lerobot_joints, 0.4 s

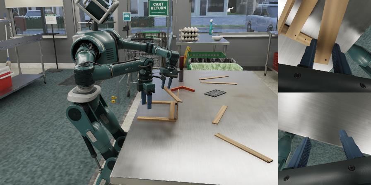R joints 62 75 -64 119 84 -92 12, 374 -334 172, 0 1 -100, 51 -86 -1, 56. L joints 77 26 -84 87 91 -92 -8, 451 77 136, -21 -7 -97, -91 -35 22, 30. Torso joints 394. Base. Camera 518 -1514 631, -14 94 -32, 99 14 -2
{"right_j1.pos": 61.9, "right_j2.pos": 75.2, "right_j3.pos": -64.0, "right_j4.pos": 119.4, "right_j5.pos": 83.6, "right_j6.pos": -92.0, "right_j7.pos": 12.2, "right_grip.pos": 51, "left_j1.pos": 77.1, "left_j2.pos": 25.5, "left_j3.pos": -84.3, "left_j4.pos": 86.7, "left_j5.pos": 91.0, "left_j6.pos": -91.6, "left_j7.pos": -8.1, "left_grip.pos": 27, "t1.pos": 393.6, "forward.pos": 0.0, "left.pos": 0.0, "turn_left.pos": 0.0}

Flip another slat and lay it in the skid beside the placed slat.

{"right_j1.pos": 62.0, "right_j2.pos": 75.1, "right_j3.pos": -63.9, "right_j4.pos": 119.3, "right_j5.pos": 83.8, "right_j6.pos": -92.1, "right_j7.pos": 12.2, "right_grip.pos": 51, "left_j1.pos": 79.5, "left_j2.pos": 28.4, "left_j3.pos": -89.4, "left_j4.pos": 96.2, "left_j5.pos": 80.2, "left_j6.pos": -87.1, "left_j7.pos": -12.2, "left_grip.pos": 0, "t1.pos": 392.8, "forward.pos": 0.0, "left.pos": 0.0, "turn_left.pos": 0.0}
